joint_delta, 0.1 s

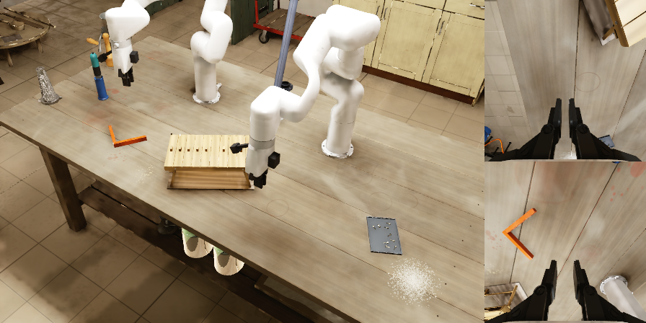R joints -23 -23 -3 144 -1 59 42, 371 -480 200, 0 0 -100, -92 -39 0, 24. L joints 19 7 -12 118 2 55 -84, 547 269 175, 1 0 -100, -100 0 -1, 10. Camera 1419 793 1126, -63 -42 -65, -56 83 0

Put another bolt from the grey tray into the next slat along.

L463472471553514452500500
